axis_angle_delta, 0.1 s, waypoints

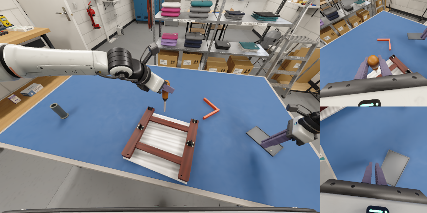R 373 -503 62, 1 26 -96, 67 -72 -19, 12. L 552 -38 258, 47 -54 -70, -75 -66 1, 35. Base. Camera 148 0 591, 66 0 -75, -1 -100 0

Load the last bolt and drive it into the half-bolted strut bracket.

right position: -0.8 -3.7 -0.7; rotation: -0.76 0.14 -0.64 12.9
left position: 2.3 4.2 -0.2; rotation: 0.00 0.02 -1.00 2.9; gripper: 0.0
base: 0.0 0.0 0.1
